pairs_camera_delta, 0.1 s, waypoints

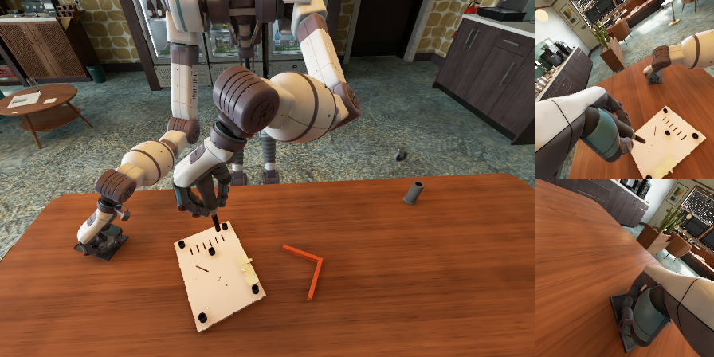R -538 241 819, 3 74 68, -86 36 -36, 0, tips 24 50 132, 28 67 134, 9 56 78. L -126 55 535, 11 73 67, 94 -29 16, 19, tips 21 -38 152, 34 -80 154, 9 -75 155. Base. Camera 1487, -2 -73 -68

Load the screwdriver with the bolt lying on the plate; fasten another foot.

R: position x=-1 y=-1 z=+0 rotation rx=+0.2 ry=-0.3 rz=+0.4 grip=+1 thumb thumb_x=+1 thumb_y=+2 thumb_z=-1 index index_x=+1 index_y=-4 index_z=-2 middle middle_x=+0 middle_y=-1 middle_z=+0 | L: position x=+0 y=-1 z=-1 rotation rx=-0.2 ry=-0.8 rz=-0.3 grip=-15 thumb thumb_x=+5 thumb_y=-31 thumb_z=-12 index index_x=-3 index_y=+24 index_z=-10 middle middle_x=+0 middle_y=+7 middle_z=-3 | base forward=+0 left=+0 turn_left=+0.1
